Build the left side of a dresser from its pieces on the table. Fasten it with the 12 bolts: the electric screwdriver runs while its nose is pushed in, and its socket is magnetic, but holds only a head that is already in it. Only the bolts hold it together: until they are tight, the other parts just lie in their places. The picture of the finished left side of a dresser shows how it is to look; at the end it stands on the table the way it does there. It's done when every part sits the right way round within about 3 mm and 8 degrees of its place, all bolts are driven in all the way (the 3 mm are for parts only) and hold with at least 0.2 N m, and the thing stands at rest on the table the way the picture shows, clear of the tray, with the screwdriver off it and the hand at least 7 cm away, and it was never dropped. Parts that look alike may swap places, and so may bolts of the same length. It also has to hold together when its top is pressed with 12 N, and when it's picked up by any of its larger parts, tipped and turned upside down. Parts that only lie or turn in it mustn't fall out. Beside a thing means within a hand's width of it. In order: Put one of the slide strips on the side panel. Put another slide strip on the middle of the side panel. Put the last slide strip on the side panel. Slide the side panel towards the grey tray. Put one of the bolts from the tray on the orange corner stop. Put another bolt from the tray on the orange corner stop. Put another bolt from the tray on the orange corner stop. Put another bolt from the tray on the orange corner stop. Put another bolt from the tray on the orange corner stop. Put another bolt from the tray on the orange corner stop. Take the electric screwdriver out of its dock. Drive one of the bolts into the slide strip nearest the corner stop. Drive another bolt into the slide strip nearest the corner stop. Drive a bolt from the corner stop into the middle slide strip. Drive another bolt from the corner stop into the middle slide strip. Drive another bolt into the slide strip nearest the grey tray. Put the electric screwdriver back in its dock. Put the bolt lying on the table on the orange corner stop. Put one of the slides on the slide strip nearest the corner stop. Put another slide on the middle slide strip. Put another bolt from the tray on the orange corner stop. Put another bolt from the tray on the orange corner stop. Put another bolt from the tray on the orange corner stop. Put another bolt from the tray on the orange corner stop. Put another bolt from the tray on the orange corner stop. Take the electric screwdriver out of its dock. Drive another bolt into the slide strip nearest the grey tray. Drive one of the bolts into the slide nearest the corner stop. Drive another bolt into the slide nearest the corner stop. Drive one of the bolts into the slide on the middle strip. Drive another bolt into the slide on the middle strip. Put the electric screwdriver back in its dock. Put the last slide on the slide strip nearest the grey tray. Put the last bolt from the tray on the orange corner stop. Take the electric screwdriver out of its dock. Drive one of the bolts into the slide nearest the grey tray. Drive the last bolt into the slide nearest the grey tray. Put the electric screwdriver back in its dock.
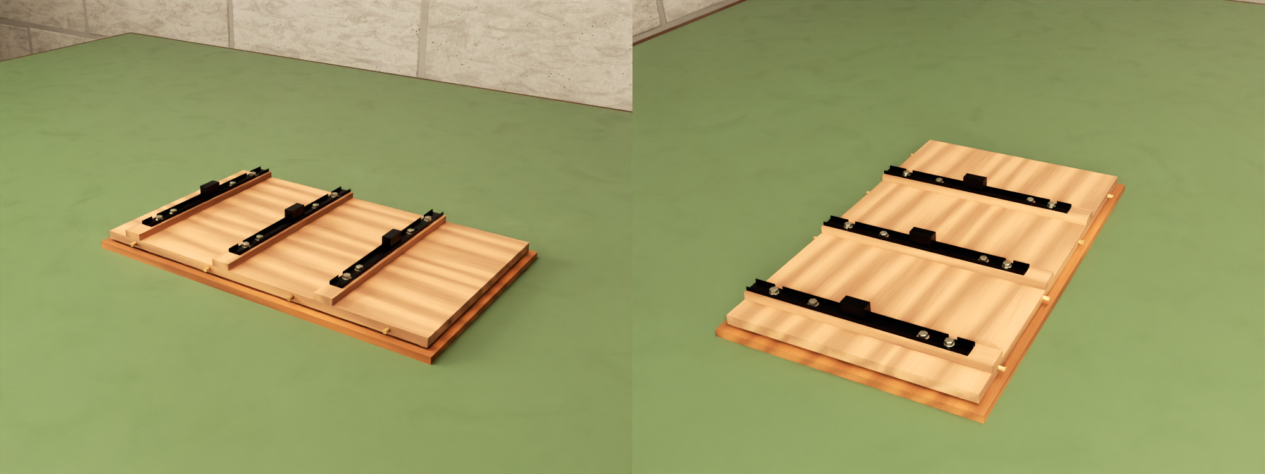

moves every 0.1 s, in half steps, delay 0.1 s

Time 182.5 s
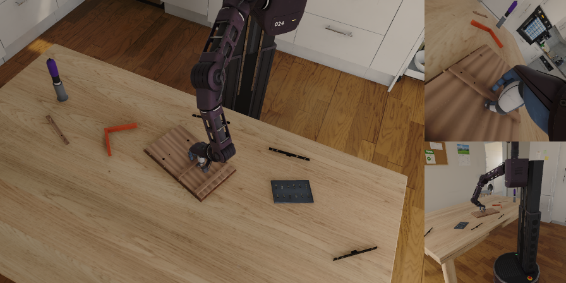C552 R502797455491599507428489568015t513522604i513560605m505537559r492534552l482534546e510700467

R502502500t500495501
R502486500t500495501m500500501
R502470500
R500460500t500499500
R502464502t500502500
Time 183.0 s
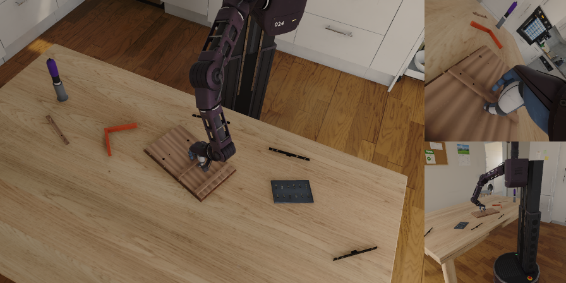C552 R502795455491599508428489568018t512517605i513559605m505537562r492534555l482533550e508698467

R502476502t500503500
Rt500503500
hold
hold
hold
